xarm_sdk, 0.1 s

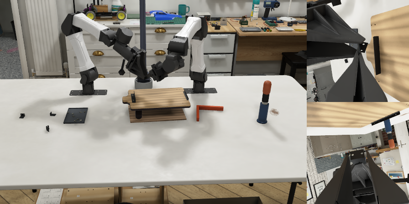R 267 -4 178, 46 74 -49, -84 55 4, 26. L 281 18 188, -30 -80 -52, 26 46 -85, 1. Camera 1876 -40 835, -90 5 -44, 5 100 0
right.set_servo_cartesian([266.5, -4.2, 178.2, 174.9, 60.3, -127.5])
right.set_gripper_position(295)
left.set_servo_cartesian([281.2, 18.0, 188.2, -121.4, 3.9, 157.1])
left.set_gripper_position(6)

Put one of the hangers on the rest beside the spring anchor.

right.set_servo_cartesian([265.1, -13.5, 185.4, 176.0, 60.8, -127.0])
left.set_servo_cartesian([281.3, 18.0, 188.2, -121.4, 3.9, 157.1])
left.set_gripper_position(0)
